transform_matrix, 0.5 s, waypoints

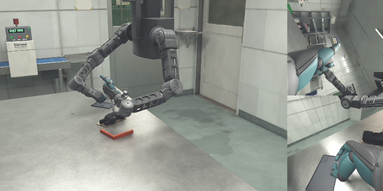R 383 -15 56, -50 -45 -74, -57 81 -11, 4, tips 18 34 106, 18 60 108, 7 44 74, -10 40 66. L 434 288 282, -50 -67 55, -82 57 -5, 0, tips 67 -94 79, 21 -35 72, 5 -32 65, -11 -31 61. Base. Camera 1125 1814 700, -48 -82 -30, -86 51 -1
right matrix: -0.648 -0.574 -0.500 0.383 -0.368 0.811 -0.455 -0.015 0.667 -0.111 -0.737 0.056; gripper: 0.004; thumb: 0.018 0.034 0.106; index: 0.018 0.060 0.108; middle: 0.007 0.044 0.074; ring: -0.010 0.040 0.066
left matrix: 0.276 -0.820 -0.501 0.434 0.477 0.569 -0.670 0.288 0.835 -0.054 0.548 0.282; gripper: 0.000; thumb: 0.067 -0.094 0.079; index: 0.021 -0.035 0.072; middle: 0.005 -0.032 0.065; ring: -0.011 -0.031 0.061
base: 0.000 0.000 0.000

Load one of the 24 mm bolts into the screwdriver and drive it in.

right gripper: 0.003; ring: -0.010 0.040 0.065
left matrix: 0.275 -0.820 -0.502 0.432 0.476 0.570 -0.670 0.286 0.836 -0.054 0.547 0.270; thumb: 0.065 -0.095 0.080; index: 0.021 -0.037 0.068; middle: 0.005 -0.034 0.060; ring: -0.011 -0.033 0.058
